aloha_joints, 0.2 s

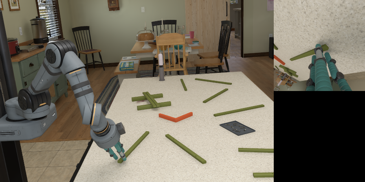R joints 44 -10 41 117 38 53 -74, 503 -136 30, 19 55 -82, -27 -77 -58, 29. Torso joints 664. Base. Camera 707 -1326 631, -9 96 -27, 99 7 -8
[0.773, -0.169, 0.718, 2.050, 0.662, 0.922, -1.290, 0.23, 0.664, 0.000, 0.000, 0.000]

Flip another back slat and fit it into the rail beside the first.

[0.771, -0.168, 0.724, 2.055, 0.678, 0.908, -1.299, 0.23, 0.664, 0.000, 0.000, 0.000]
